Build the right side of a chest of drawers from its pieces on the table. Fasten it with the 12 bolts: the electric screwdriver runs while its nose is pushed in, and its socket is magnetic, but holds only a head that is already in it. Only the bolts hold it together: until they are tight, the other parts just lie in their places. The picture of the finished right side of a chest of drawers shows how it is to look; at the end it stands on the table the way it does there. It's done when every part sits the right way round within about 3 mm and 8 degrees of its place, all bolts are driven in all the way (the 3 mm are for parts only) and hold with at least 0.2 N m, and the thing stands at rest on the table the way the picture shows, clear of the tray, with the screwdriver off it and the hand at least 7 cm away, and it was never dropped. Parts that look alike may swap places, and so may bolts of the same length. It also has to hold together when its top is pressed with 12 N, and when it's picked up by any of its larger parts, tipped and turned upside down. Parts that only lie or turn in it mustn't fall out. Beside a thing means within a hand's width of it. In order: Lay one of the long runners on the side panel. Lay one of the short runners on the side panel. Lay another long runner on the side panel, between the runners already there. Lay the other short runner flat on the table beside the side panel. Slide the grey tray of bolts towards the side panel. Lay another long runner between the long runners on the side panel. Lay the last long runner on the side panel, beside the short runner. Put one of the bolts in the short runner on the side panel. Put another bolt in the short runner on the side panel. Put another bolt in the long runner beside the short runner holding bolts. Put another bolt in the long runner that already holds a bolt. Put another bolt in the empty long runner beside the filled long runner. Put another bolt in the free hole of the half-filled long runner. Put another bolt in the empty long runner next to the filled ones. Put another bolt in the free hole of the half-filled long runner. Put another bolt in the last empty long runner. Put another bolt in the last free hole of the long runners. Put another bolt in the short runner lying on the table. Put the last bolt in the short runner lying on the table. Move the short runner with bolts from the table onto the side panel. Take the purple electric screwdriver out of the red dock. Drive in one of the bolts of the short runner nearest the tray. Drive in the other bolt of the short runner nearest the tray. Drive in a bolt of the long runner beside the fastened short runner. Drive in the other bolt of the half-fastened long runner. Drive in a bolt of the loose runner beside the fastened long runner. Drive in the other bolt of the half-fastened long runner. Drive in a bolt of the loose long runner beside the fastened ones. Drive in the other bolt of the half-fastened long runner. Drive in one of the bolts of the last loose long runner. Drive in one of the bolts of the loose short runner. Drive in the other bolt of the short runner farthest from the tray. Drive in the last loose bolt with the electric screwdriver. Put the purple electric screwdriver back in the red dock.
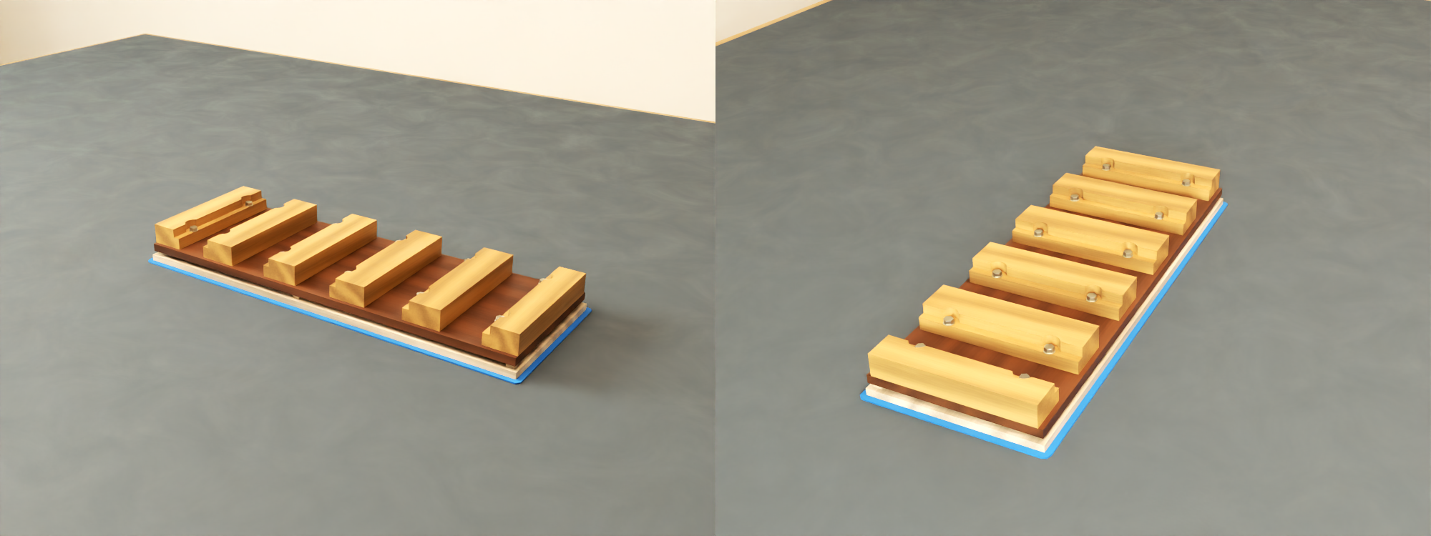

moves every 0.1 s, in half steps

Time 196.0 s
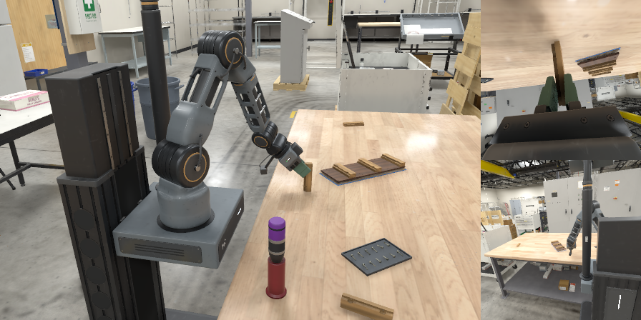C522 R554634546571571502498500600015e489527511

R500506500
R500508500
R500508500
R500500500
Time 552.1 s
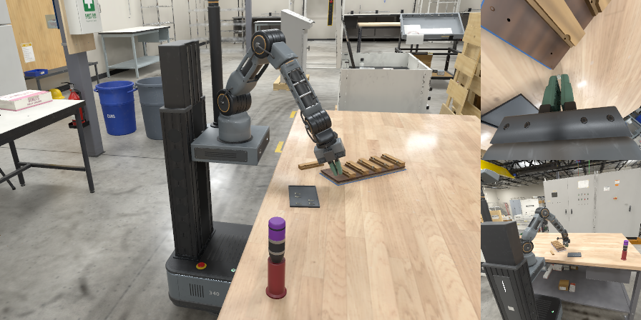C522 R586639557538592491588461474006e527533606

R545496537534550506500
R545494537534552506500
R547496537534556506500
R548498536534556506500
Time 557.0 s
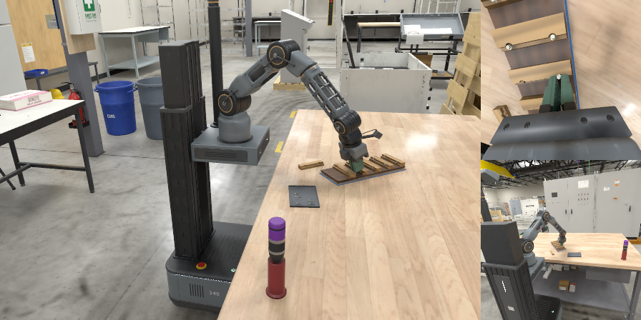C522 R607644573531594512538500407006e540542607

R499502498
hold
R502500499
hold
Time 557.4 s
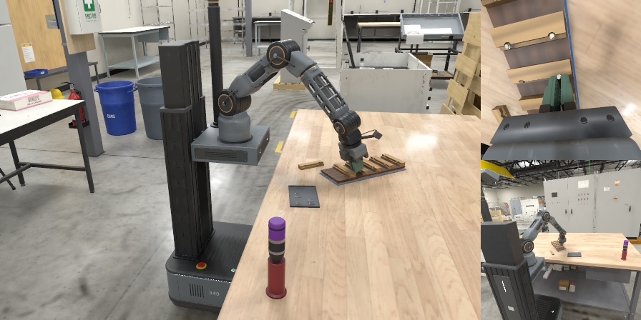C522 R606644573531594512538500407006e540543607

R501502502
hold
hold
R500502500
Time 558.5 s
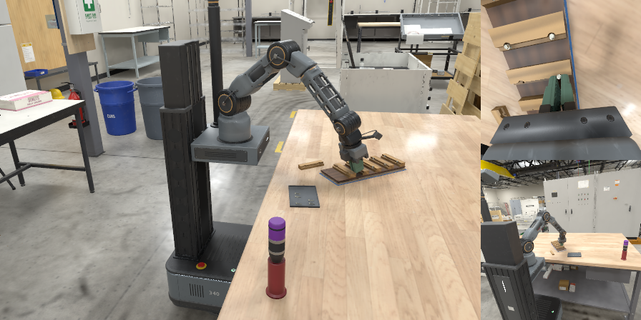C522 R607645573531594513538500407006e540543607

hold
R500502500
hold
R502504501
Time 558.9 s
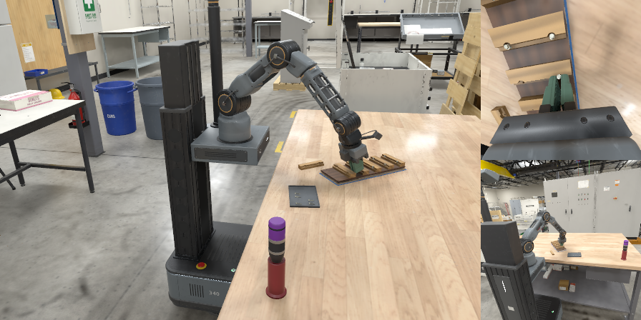C522 R607645573531594512538500407006e540543607

hold
hold
hold
hold
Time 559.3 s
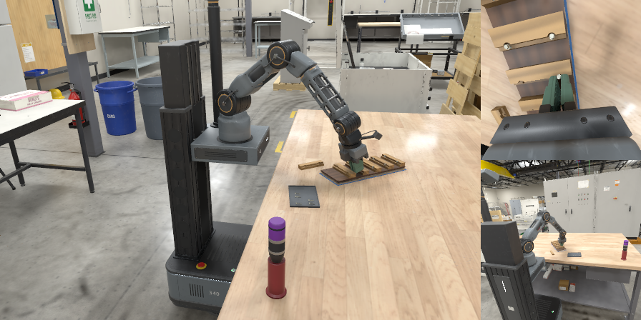C522 R607645573531594513538500407006e540543607

hold
hold
hold
hold
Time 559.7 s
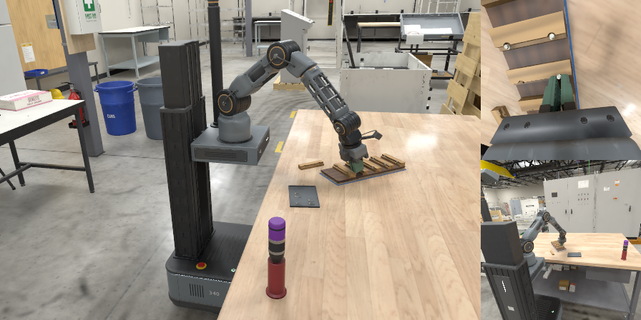C522 R607645573531594513538500407006e540543607

hold
hold
hold
hold
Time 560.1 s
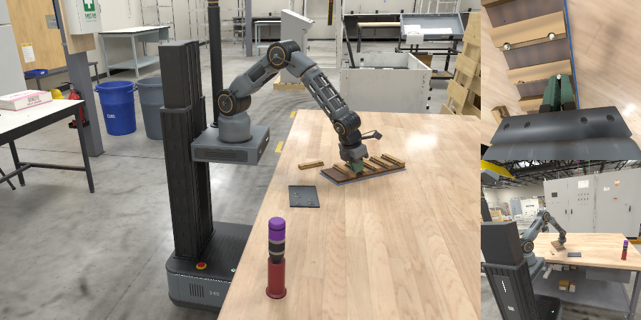C522 R607645573531594513538500407006e540543607

hold
R500504500500500500514
R500504500500500500505
hold
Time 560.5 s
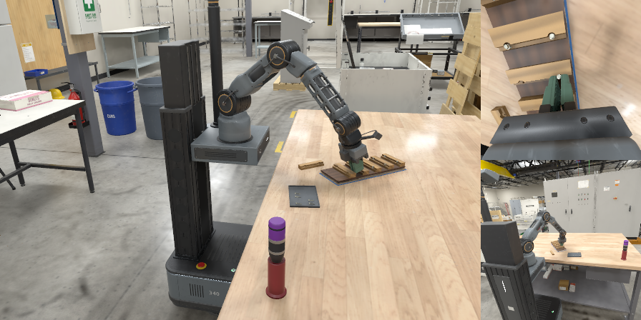C522 R607645573531594513538500407006e540543607

hold
hold
hold
hold
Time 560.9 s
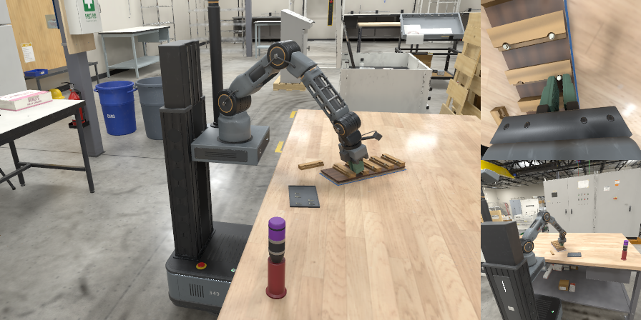C522 R607645573531594513538500407011e540543606

hold
hold
hold
hold
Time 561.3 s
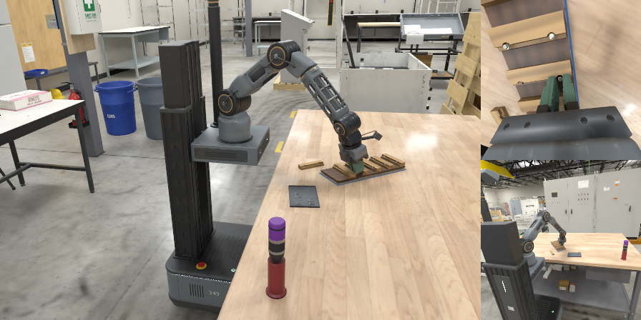C522 R607645573531594513538500407011e540543606

hold
hold
hold
hold
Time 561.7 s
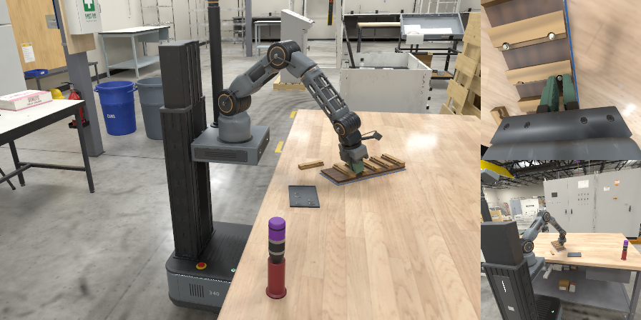C522 R607645573531594513538500407011e540543606

hold
hold
hold
hold
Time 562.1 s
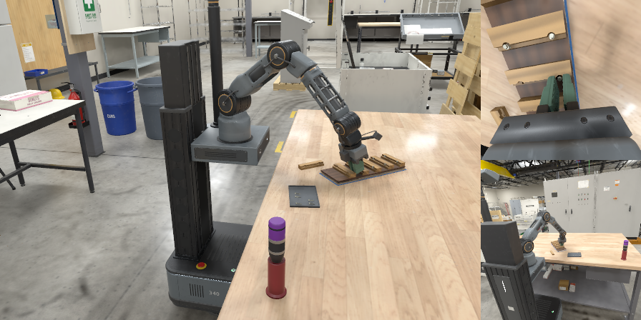C522 R607645573531594513538500407011e540543606

hold
hold
hold
hold
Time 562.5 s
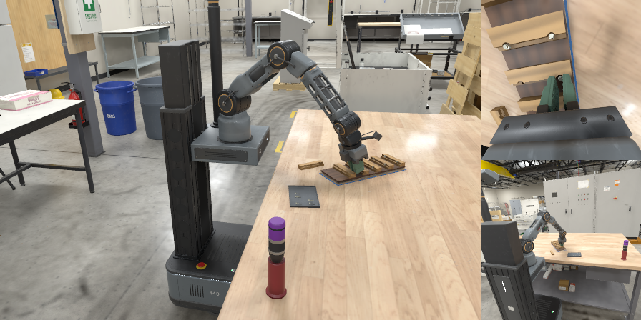C522 R607645573531594513538500407011e540543606

hold
hold
hold
hold
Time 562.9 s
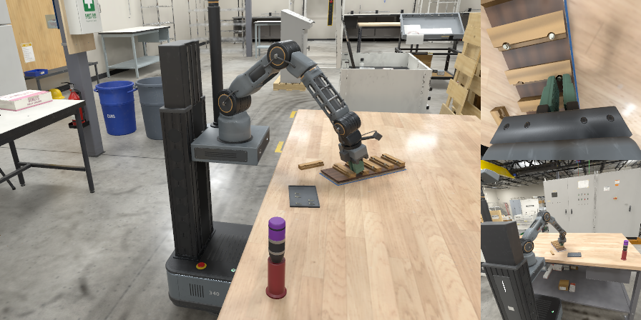C522 R607645573531594513538500407011e540543606

hold
hold
hold
hold
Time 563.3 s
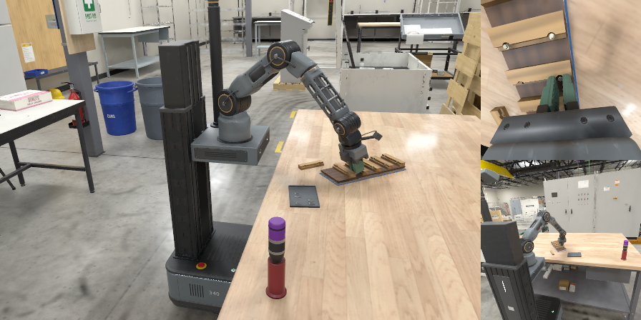C522 R607645573531594513538500407011e540543606

hold
hold
hold
hold
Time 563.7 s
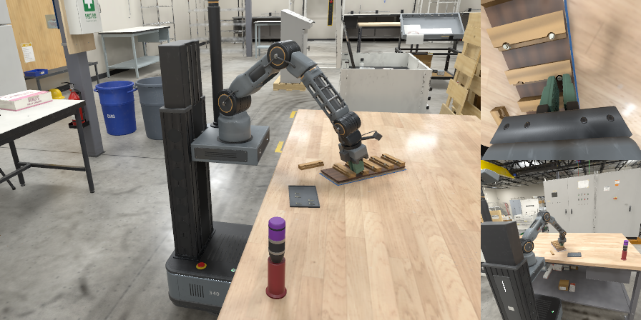C522 R607645573531594513538500407011e540543606

hold
hold
hold
hold
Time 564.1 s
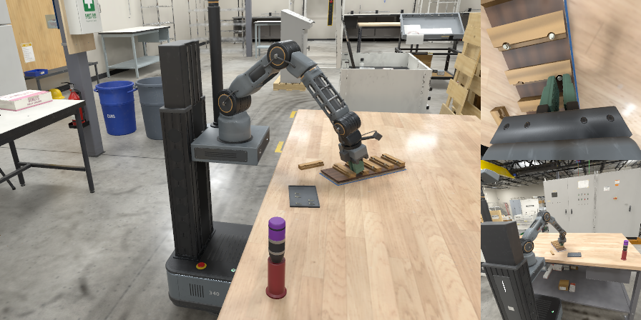C522 R607645573531594513538500407011e540543606

hold
hold
hold
hold
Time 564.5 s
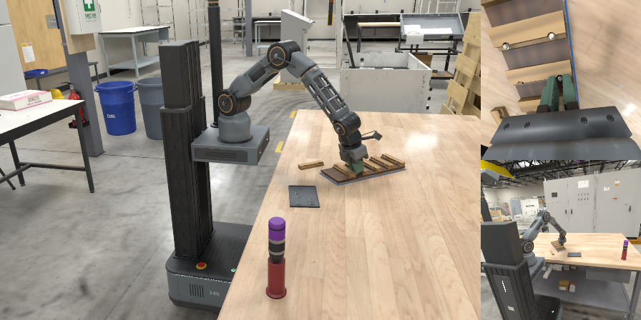C522 R607645573531594513538500407011e540543606

hold
hold
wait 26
R500496500
R500492500
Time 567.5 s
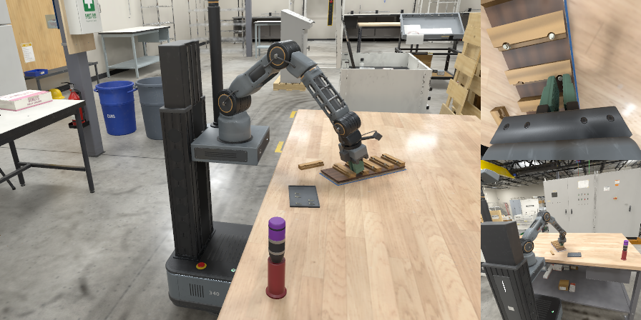C522 R607645573531594513538500407011e540543607

R499486502
R499482502
R500482500500498500500
R497486495501494498505
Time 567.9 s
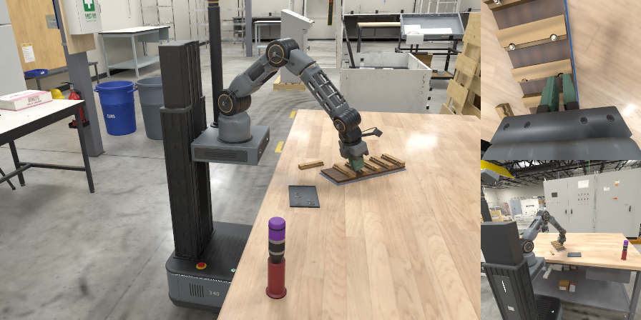C522 R606642573531594513538500408011e539541607

R489490488497486495500
R479490481494476492500
R466492473490466486500
R457496468486456483505
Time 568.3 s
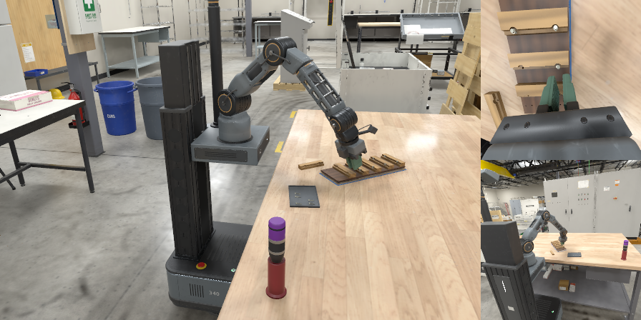C522 R602640570534593514552494415011e536540606

R453500463481450481505
R452502460479448479505
R450502458475448478500
R450502458473450479497
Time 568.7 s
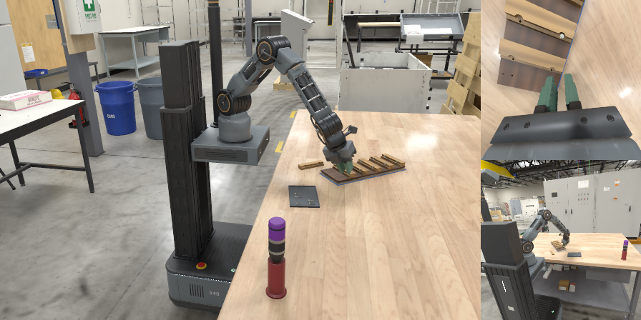C522 R592640562543589514576473441016e530538602

R450502458470452480500
R450502458467452479500
R450504458464452481500
R450502458462454482507
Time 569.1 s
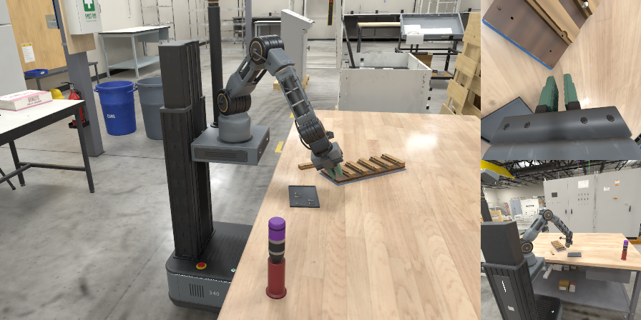C522 R582640553551585510585451478013e523537598

R451502456459454483500
R450500453457456485500
R451502456456458486500
R450502458453458490500
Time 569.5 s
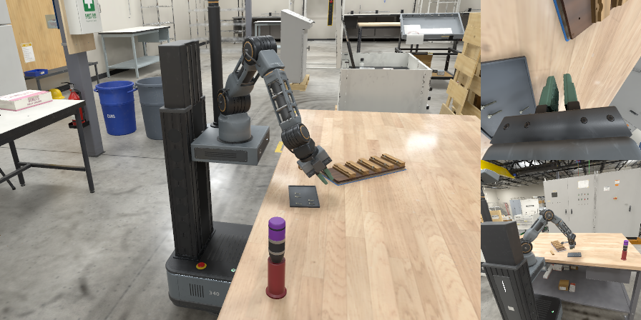C522 R572640543559581502579442521013e517537594

R451502456450460491500
R451504456449460495500
R451506456449462497500
R452504458448464499500
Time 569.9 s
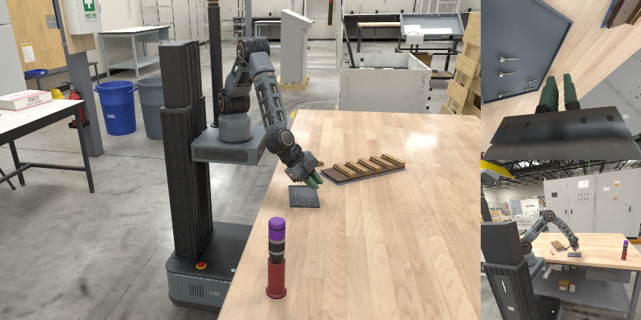C522 R561641534564577491564454561013e511538591

R452502458447466503500
R452502458446466506500
R457502462450468506500
R464502468458474506500
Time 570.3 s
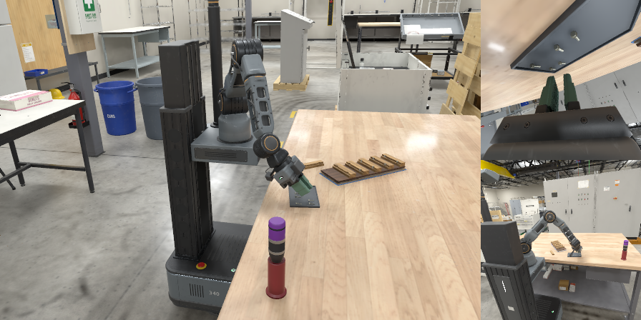C522 R551642526565573478547483586013e506539588

R474502477469482507500
R482502484477488506500
R490502491
hold
